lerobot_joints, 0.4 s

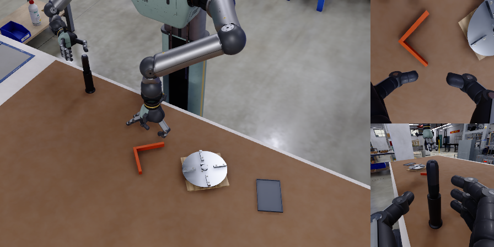R joints -49 50 25 98 -60 60 90, 288 -339 170, 43 90 -2, 90 -43 2, 59, tips 0 -39 145, 23 38 146, 0 38 146, -23 38 147. L joints 103 40 -115 100 -72 6 57, 535 239 188, 0 1 -100, 3 100 1, 40, tips 0 30 129, 23 -102 129, 0 -28 131, -23 -103 129. Torso joints 780. Base. Camera 1491 903 1477, -60 -33 -73, -50 86 2
{"right_j1.pos": -49.4, "right_j2.pos": 49.9, "right_j3.pos": 25.5, "right_j4.pos": 98.0, "right_j5.pos": -60.3, "right_j6.pos": 59.9, "right_j7.pos": 90.4, "right_grip.pos": 47, "right_thumb_x.pos": 0.0, "right_thumb_y.pos": -39.1, "right_thumb_z.pos": 145.0, "right_index_x.pos": 23.0, "right_index_y.pos": 37.8, "right_index_z.pos": 146.4, "right_middle_x.pos": 0.0, "right_middle_y.pos": 37.6, "right_middle_z.pos": 146.2, "right_ring_x.pos": -23.0, "right_ring_y.pos": 37.7, "right_ring_z.pos": 146.8, "left_j1.pos": 102.7, "left_j2.pos": 40.2, "left_j3.pos": -115.4, "left_j4.pos": 99.6, "left_j5.pos": -71.7, "left_j6.pos": 6.4, "left_j7.pos": 56.7, "left_grip.pos": 32, "left_thumb_x.pos": 0.0, "left_thumb_y.pos": 29.9, "left_thumb_z.pos": 129.1, "left_index_x.pos": 23.0, "left_index_y.pos": -102.3, "left_index_z.pos": 129.4, "left_middle_x.pos": 0.0, "left_middle_y.pos": -28.2, "left_middle_z.pos": 130.9, "left_ring_x.pos": -23.0, "left_ring_y.pos": -102.5, "left_ring_z.pos": 129.1, "t1.pos": 779.7, "forward.pos": 0.0, "left.pos": 0.0, "turn_left.pos": 0.0}

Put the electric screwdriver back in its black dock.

{"done": true}
